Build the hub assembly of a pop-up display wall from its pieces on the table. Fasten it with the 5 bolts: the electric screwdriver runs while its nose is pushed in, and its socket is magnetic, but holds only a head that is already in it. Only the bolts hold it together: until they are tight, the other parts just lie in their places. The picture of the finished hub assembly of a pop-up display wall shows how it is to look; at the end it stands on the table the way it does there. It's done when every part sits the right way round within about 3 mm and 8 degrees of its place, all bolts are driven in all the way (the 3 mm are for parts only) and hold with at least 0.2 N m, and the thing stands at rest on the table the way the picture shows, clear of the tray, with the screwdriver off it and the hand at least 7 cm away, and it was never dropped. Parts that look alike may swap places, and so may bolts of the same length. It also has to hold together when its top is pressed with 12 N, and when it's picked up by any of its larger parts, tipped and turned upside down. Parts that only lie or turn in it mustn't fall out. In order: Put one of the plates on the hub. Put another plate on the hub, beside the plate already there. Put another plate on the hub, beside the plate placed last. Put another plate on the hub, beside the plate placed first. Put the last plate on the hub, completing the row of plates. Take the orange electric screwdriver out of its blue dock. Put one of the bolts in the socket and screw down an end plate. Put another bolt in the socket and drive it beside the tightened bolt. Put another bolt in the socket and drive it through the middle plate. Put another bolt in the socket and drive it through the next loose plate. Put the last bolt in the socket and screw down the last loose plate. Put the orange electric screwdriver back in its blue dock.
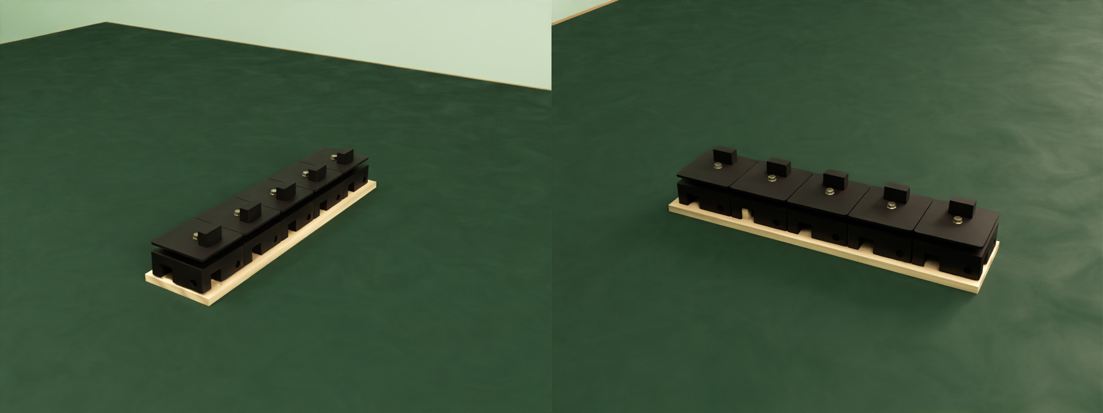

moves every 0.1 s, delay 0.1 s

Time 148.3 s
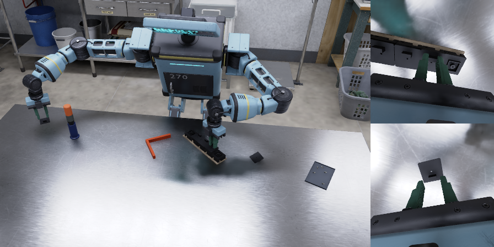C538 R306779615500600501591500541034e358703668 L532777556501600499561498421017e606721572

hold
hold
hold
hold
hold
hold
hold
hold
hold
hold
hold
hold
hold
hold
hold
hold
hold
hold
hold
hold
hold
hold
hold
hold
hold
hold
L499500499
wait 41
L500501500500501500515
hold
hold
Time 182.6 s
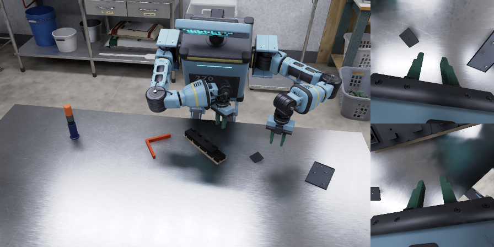C538 R542766582500600500438500579032e465722575 L601757537500600500591500459042e662709583

L483510506500520500500
L476514508500527500500
L472518508500532500500
L472522508500532500500
L475527509500528500500
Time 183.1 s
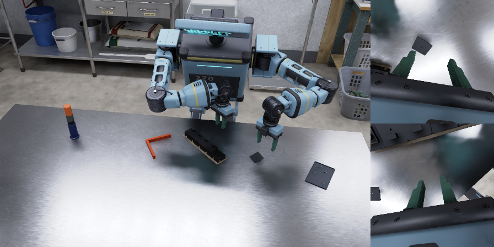C538 R542766582500600500438500579032e465722575 L588766541500600500559500420068e656714577

L481528508500522500500e489510492
L488525506500513500500
L494519502500506500500
L498513500
L500508500
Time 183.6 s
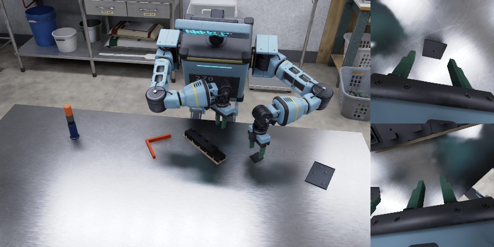C538 R542766582500600500438500579032e465722575 L581778543500600501539500408068e652719575

hold
hold
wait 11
L500503500
L500508499
L500512498
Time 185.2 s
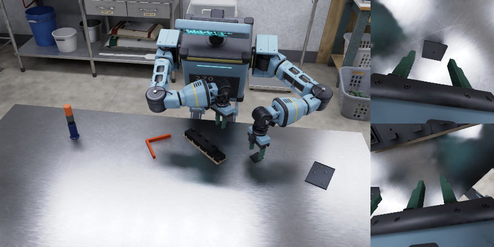C538 R542766582500600500438500579032e465722575 L581779543500600500540500408068e652719575

L500514499
L499513500
L499510499
L499507500
hold
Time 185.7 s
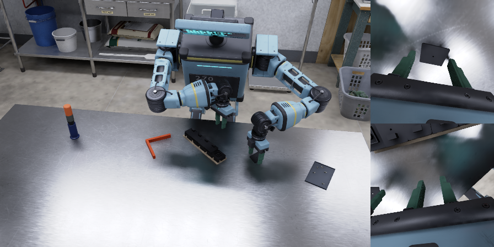C538 R542766582500600500438500579032e465722575 L581785542500600500540500408068e651722575

hold
L500499499500500500460
L500500499500500500460
L500500500500500500460
L500500500500500500460
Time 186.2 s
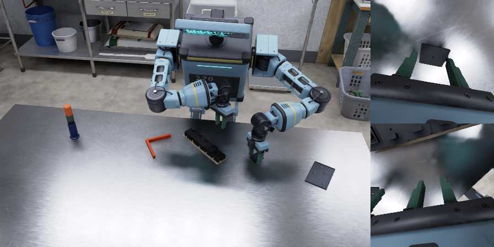C538 R542766582500600500438500579032e465722575 L581786542500600501540500408053e651722575

L500500500500500500490
L500500500500500500490
L500500500500500500490
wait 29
R500500500500500500505 L500499500
R499498498499500496500 L501495500
R497497496499500491500 L501488499
R494495493498501483497 L498476500500498501500
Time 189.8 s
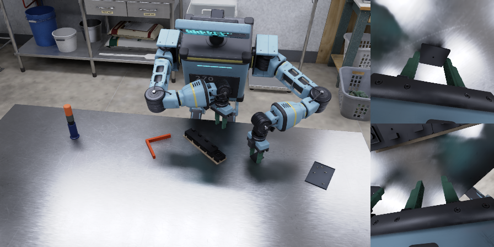C538 R542766582504600499438503579037e464723575 L581785542500600500540500408049e651722575

R493492489496501475500 L494465501501495503500e503485498
R490489486495501469500 L486463502503485508500
R488487484495501465500 L477467502504475513500
R485485482496501463500e435527553 L473476501507470516500
R483483481497502462500 L474483501509468517500
